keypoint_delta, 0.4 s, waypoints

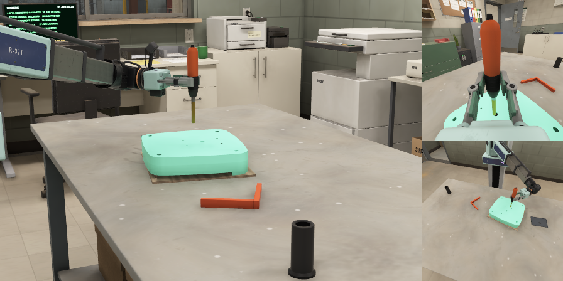R -58 238 1707, 92 0 -40, -40 0 -92, 30. Base. Camera 473, 0 23 97, 100 1 0

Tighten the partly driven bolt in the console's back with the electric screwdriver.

R405513316503499560532499572
